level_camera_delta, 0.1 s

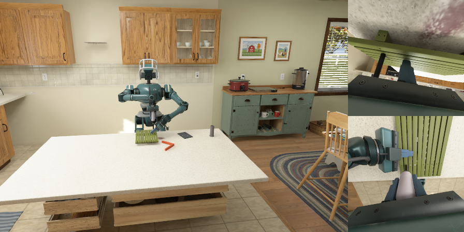R -206 626 2041, 0 100 -1, -95 0 -32, 33. L -215 757 1984, -74 67 -1, 1 0 -100, 0. Base. Camera 1568, 0 29 96, 100 0 0

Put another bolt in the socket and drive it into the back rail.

R499505500500500501468 L500500500
